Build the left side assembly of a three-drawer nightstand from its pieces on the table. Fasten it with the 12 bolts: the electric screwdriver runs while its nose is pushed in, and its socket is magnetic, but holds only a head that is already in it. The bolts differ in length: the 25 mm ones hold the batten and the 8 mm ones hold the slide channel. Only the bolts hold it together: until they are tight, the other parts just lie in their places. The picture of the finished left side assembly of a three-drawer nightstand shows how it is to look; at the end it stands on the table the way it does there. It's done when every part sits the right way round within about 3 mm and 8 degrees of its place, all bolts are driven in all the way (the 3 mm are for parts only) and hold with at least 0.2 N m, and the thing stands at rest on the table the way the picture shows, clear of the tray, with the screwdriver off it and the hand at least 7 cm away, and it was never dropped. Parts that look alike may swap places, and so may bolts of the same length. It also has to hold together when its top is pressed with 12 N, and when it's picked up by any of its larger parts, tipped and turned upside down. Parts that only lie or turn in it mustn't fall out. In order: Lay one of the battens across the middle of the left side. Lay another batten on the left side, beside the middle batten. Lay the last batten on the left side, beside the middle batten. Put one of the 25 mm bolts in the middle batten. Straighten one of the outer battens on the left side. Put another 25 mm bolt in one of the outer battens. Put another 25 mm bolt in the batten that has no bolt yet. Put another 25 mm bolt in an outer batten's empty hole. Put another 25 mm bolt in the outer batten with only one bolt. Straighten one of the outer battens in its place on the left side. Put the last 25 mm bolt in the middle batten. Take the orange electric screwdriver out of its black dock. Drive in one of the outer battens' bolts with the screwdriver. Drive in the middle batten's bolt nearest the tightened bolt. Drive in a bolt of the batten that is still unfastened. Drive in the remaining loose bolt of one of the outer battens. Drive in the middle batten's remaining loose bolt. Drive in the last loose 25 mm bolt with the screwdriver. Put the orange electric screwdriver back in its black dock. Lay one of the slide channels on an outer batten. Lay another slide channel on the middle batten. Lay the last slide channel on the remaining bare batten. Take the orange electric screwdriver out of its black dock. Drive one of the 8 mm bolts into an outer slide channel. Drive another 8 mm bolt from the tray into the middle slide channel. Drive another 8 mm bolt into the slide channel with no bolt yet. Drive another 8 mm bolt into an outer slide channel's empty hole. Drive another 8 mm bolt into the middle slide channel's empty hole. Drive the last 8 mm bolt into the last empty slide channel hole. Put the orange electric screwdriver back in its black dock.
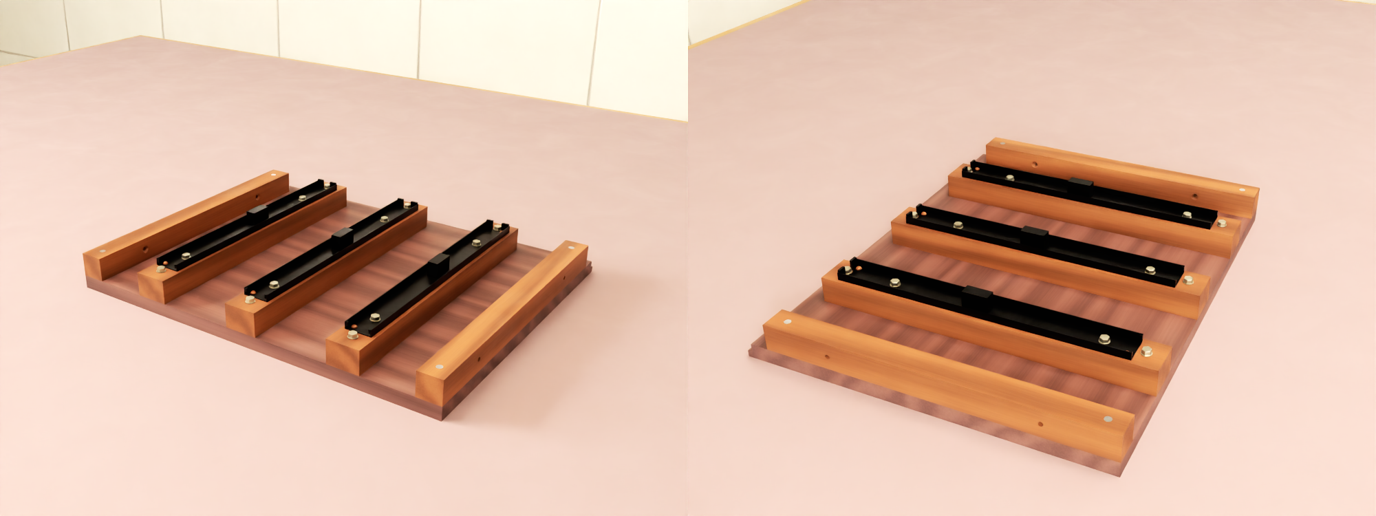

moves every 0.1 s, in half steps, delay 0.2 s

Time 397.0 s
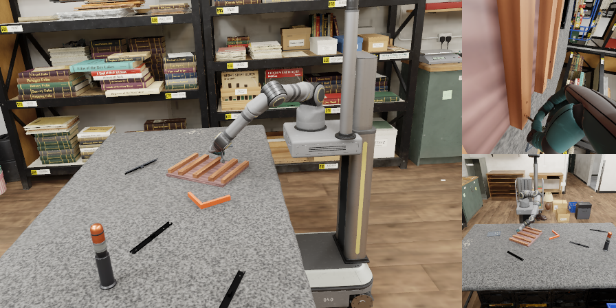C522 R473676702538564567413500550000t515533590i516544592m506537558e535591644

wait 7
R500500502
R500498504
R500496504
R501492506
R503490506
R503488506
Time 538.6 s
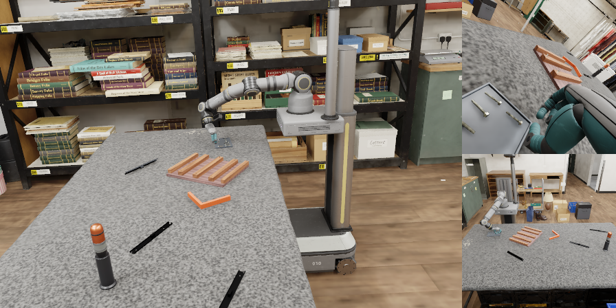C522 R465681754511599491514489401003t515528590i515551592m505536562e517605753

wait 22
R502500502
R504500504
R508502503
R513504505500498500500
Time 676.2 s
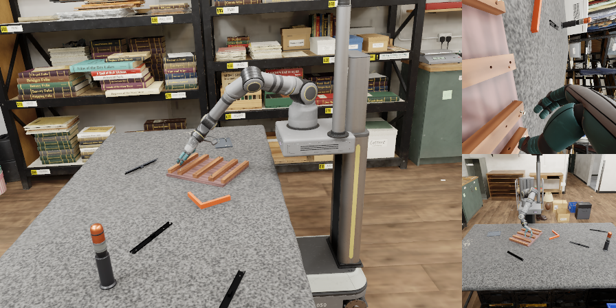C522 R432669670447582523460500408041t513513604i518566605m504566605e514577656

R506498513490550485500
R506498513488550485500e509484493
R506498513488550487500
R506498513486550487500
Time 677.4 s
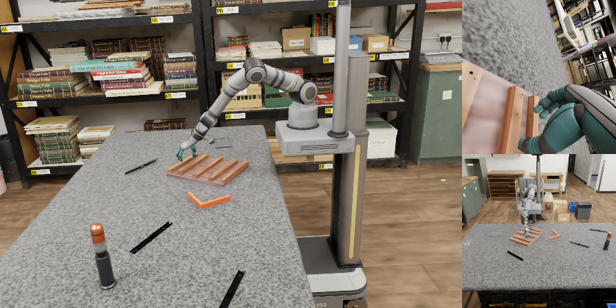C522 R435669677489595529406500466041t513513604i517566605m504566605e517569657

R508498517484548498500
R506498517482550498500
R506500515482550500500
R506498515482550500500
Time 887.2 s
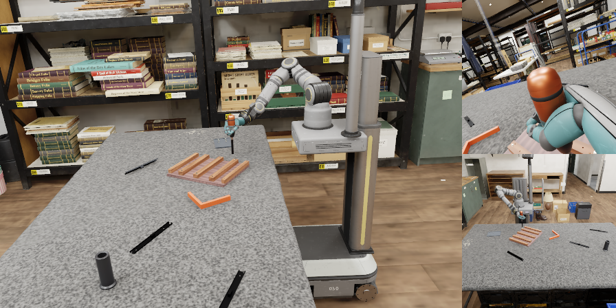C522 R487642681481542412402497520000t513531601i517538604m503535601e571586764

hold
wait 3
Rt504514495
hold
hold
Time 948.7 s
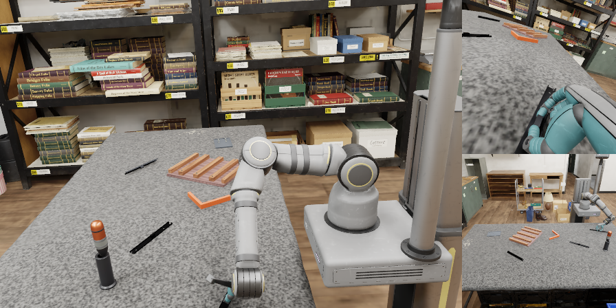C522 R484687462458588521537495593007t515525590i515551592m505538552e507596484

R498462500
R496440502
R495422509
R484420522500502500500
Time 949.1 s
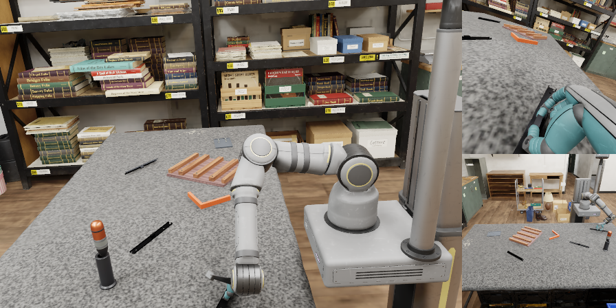C522 R484683462458588521537495593007t515525590i515551592m505538552e507594484

R472426537500504498500
R454448558500506498500
R441468577500508496500e512480553
R430486593500510496500
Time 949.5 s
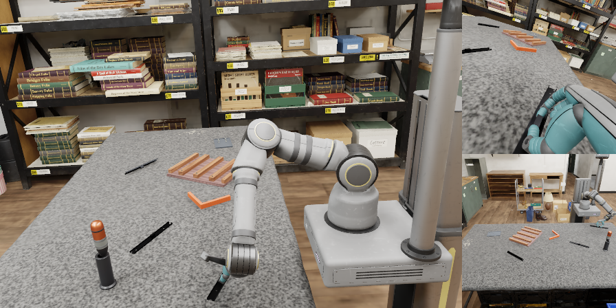C522 R481671466459589521538495592007t515525590i515551592m505538552e510585488

R423498600500510496500
R423502602500510498500
R423502602498510498500
R425500603498510498500
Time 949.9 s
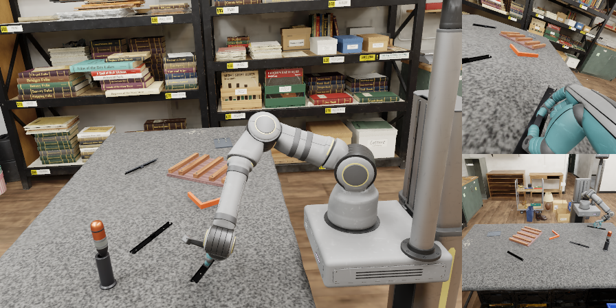C522 R470669479462590523542495590007t515525590i515551592m505538552e511583496

R423502604498508496500
R423502604500508496500
R425500601500508498500
R430500595500508498500
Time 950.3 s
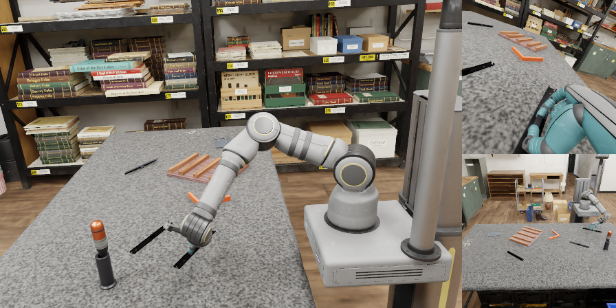C522 R458670495465590524547495588007t515525590i515551592m505538552e512585502

R439500584498508498500
R453500564t500504499
R467500544500504500500
R483500524
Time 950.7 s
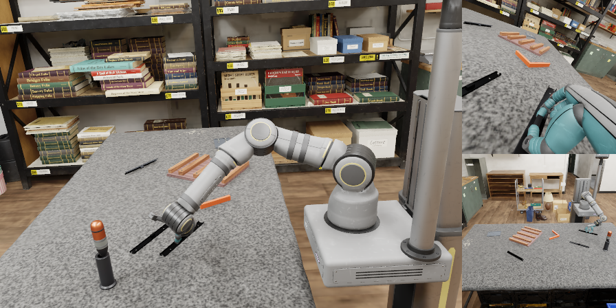C522 R447670510468591525551495586007t515525590i515551592m505538552e511589505

Ri501496498
hold
Rm500500501
hold
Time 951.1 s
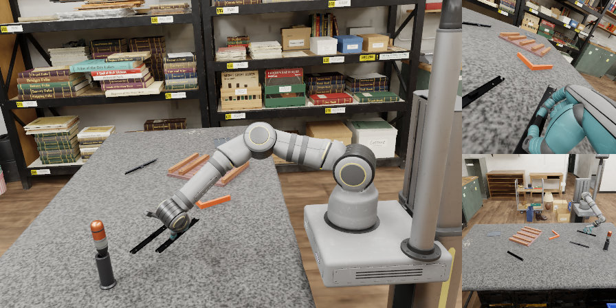C522 R444670514468591525552495585007t515525591i515551592m505538552e510592505

hold
Rt500503498
B500499500
B500495500
B500488500
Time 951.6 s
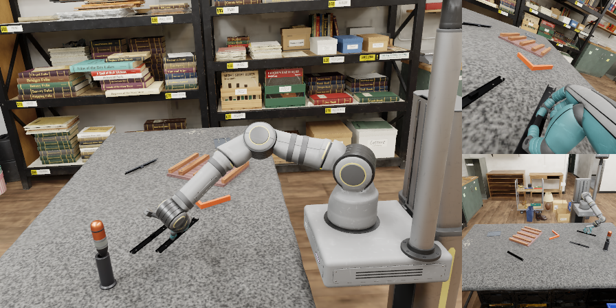C522 R444670514468591526552495585007t515525590i515551592m505538553e510592505

Rt500504498 B499480500
B499473500
B499467500
B499461501
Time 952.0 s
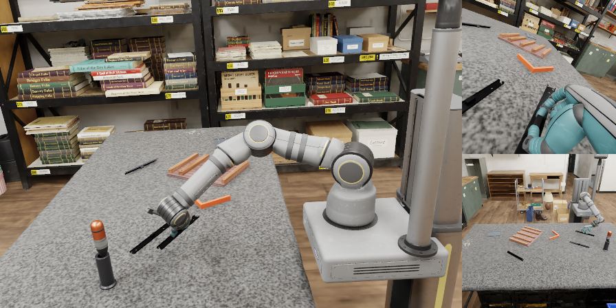C522 R445670520468591526552494585007t515525590i515551592m505538553e510592509

R498500502i500496498 B499455501
B499449500
B498444500
B498439500
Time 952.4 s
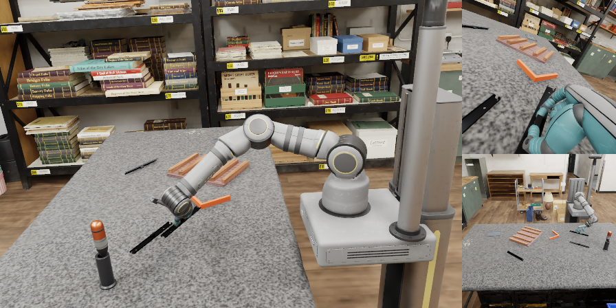C522 R445670536468591526552494585007t515525590i515551592m505538553e511592525

Rm500500499 B498435501
B498432501
B498429501
B498426500
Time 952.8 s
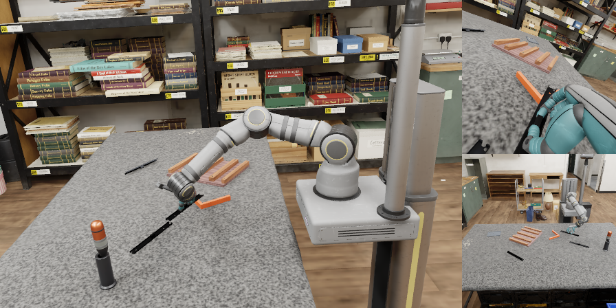C522 R445670562468591526552495585007t515525590i515551591m505538553e511592550

B498425500
B498424500
B498424501
B498424501
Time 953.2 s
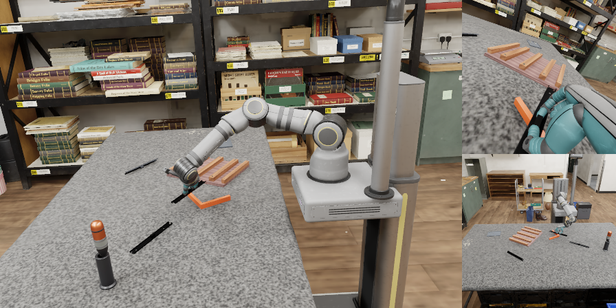C522 R446670593468591525552495585007t515525590i515551591m505538552e512592580

B498425501
B498427500
B498430500
B498433500
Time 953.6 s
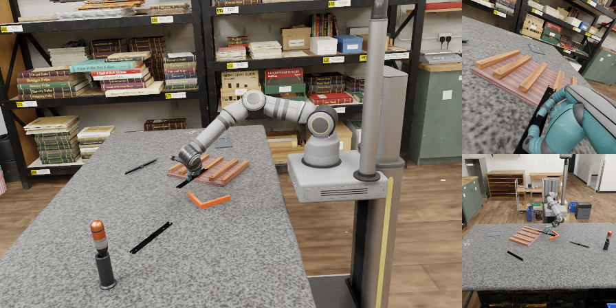C522 R447670624468591525552495585007t515525590i515551591m505538552e513592611

B498436501
B498440501
B499445500
B499451500
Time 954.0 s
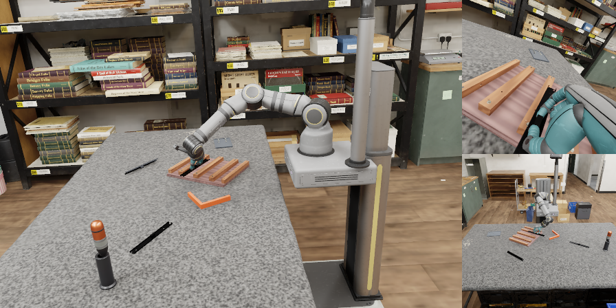C522 R447670652468591525552495585007t515525590i515551591m505538552e513592640

B499456500
B499462501
B499469500
B499476500
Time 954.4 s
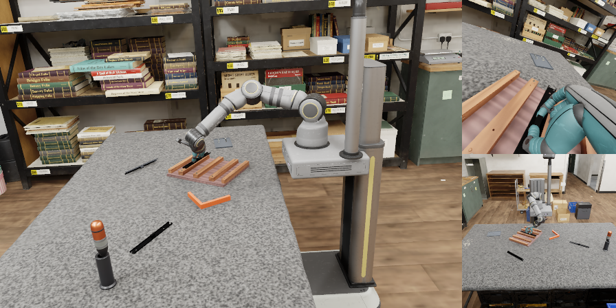C522 R448670672468591525552495585007t515525590i515551591m505538552e514592661

B499483500
B500489500
hold
hold
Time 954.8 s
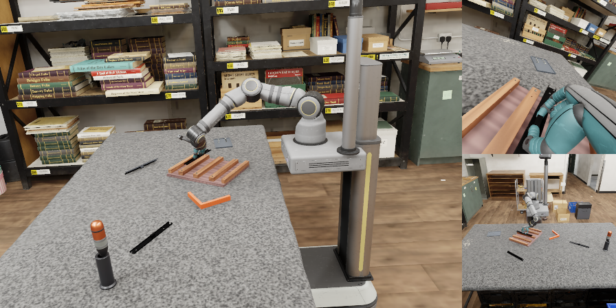C522 R448670681468591525552495586007t515525590i515551591m505538552e514592672

hold
hold
hold
hold
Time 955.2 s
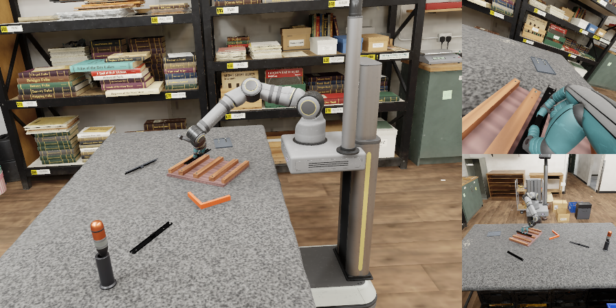C522 R448670681468591525552495585007t515525590i515551591m505538552e514592673

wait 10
R502504504
R505508507
R505512511
R508514513500502500500
R508514513
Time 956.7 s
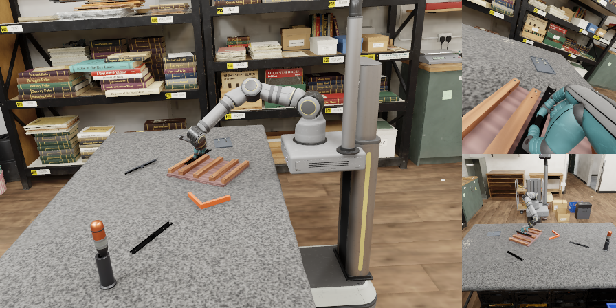C522 R448671682468591525552495586007t515525590i515551591m505538552e514592673

R507512511
hold
hold
hold
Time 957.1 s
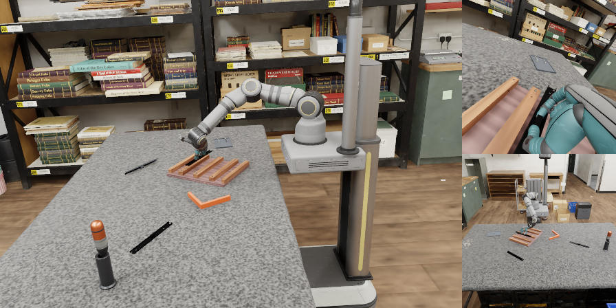C522 R449673684468591526552495585007t515525590i515551591m505538552e514593674

R500500502
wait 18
Ri501495498
hold
hold
hold
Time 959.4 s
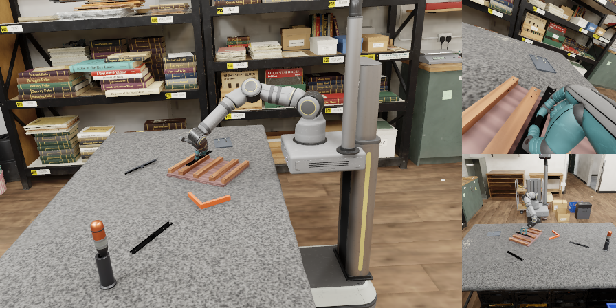C522 R449673684468591526552495585007t515525590i515551592m505538552e514593674

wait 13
Rt500504499
hold
hold
Ri501496498
Rt500504498m500500501
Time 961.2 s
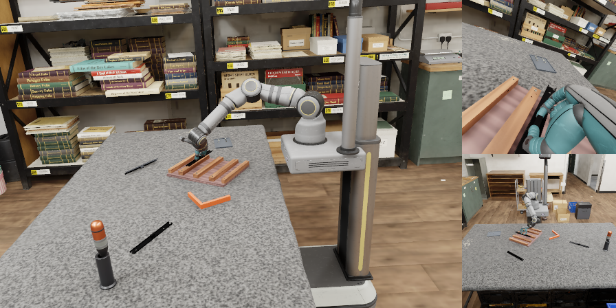C522 R449673684468591526552495585007t515525590i515551592m505538552e514593674

Rt500503498
hold
hold
Ri500496498
